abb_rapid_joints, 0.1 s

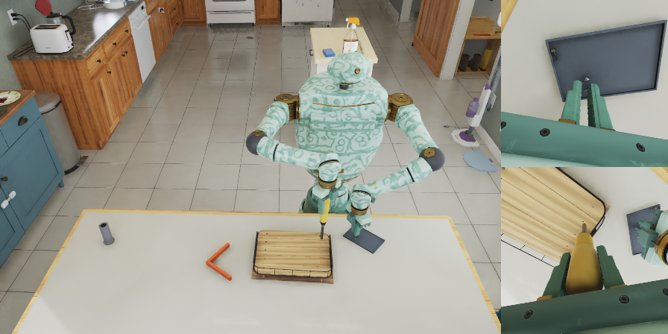R joints 100 25 -91 94 126 -108 59, 495 -88 239, 0 0 -100, -71 70 0, 34. L joints 90 17 -118 98 98 -73 45, 416 61 36, 0 1 -100, 88 47 0, 11. Torso joints 320. Base. Camera 1642 -248 1305, -79 -8 -60, -7 100 -4
T_ROB_R: MoveAbsJ [99.8,25.1,-91.4,94.1,126.3,-108.1,58.5], vmax, fine, tool0;
T_ROB_R: g_MoveTo 34.0;
T_ROB_L: MoveAbsJ [90.3,17.0,-117.6,98.1,97.7,-73.2,44.6], vmax, fine, tool0;
T_ROB_L: g_MoveTo 10.6;
Set_torso [320.2];
Set_base [0.0,0.0,0.0];

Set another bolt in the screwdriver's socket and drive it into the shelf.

T_ROB_R: MoveAbsJ [99.9,25.1,-91.4,94.1,126.4,-108.2,58.6], vmax, fine, tool0;
T_ROB_R: g_MoveTo 0.3;
T_ROB_L: MoveAbsJ [90.3,17.1,-117.6,98.2,97.7,-73.2,44.7], vmax, fine, tool0;
T_ROB_L: g_MoveTo 10.0;
Set_base [0.0,0.1,0.0];
